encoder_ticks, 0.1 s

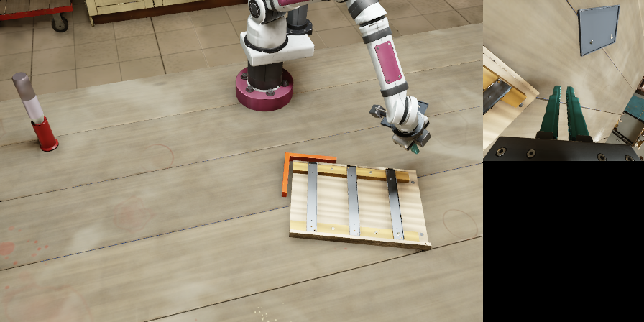R joints -20 51 88 29 63 -56, 373 284 825, -23 53 -81, -38 72 58, 10. Camera 1045 -352 1668, -65 18 -74, 26 97 0
1824,2628,3055,2378,2764,1405,10

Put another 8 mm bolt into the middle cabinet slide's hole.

1776,2608,3070,2317,2757,1267,10
